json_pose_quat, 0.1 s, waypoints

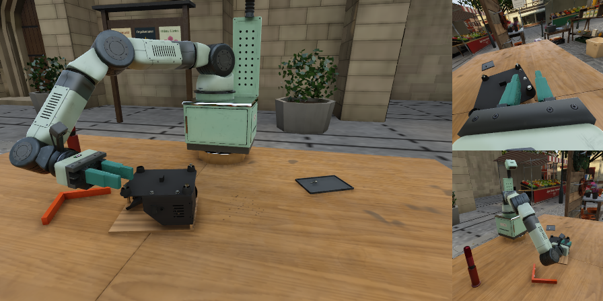R 525 -94 133, 3 99 -12, 100 -3 -2, 32. Camera 934 229 353, -92 -21 -32, -22 97 0
{"arm": {"position": [0.525, -0.094, 0.133], "rotation": [0.467, -0.541, -0.517, -0.471], "gripper": 0.032}}

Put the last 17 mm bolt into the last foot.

{"arm": {"position": [0.524, -0.101, 0.150], "rotation": [0.466, -0.540, -0.521, -0.468]}}
